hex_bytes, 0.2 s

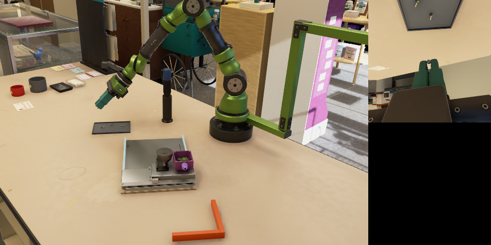R -319 556 1298, -68 71 -17, 28 4 -96, 6. Camera 658, 1 44 90, 100 -2 0

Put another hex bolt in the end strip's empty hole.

6908EF710839865705FFF
